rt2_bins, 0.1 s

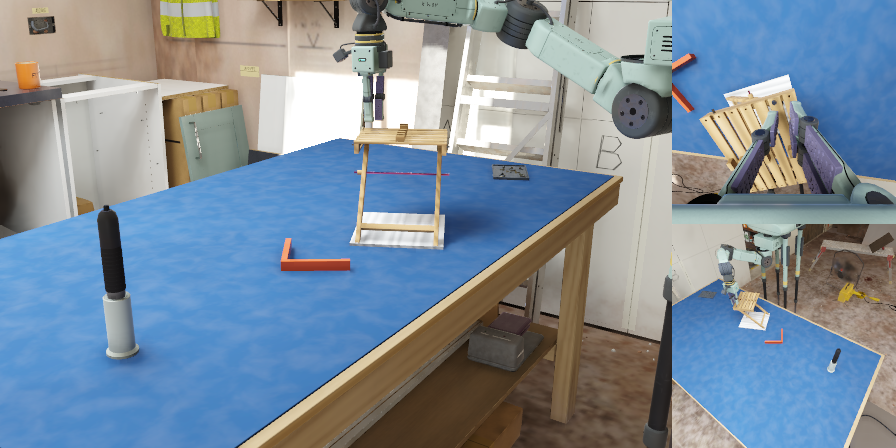R 768 180 242, -3 0 -100, 17 -98 -1, 14. Base. Camera -122 1554 529, 56 -77 -32, -81 -58 -1

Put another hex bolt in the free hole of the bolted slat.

0 125 112 129 128 128 126 223 128 128 128
